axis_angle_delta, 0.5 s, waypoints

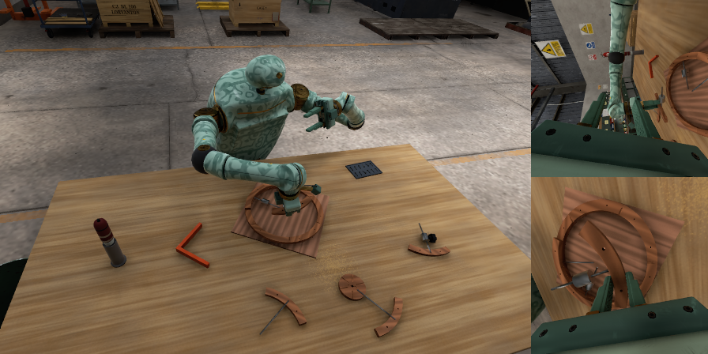R 636 -186 884, -17 23 -96, 91 -34 -24, 23. L 457 29 1073, 8 -99 -10, 32 12 -94, 46. Base. Camera 1116 -678 1631, -59 46 -66, 58 82 6

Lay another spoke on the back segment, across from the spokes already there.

right position: 2.6 -2.8 -5.2; rotation: -0.63 -0.31 -0.72 22.0; gripper: 0.0
left position: 0.0 0.0 0.0
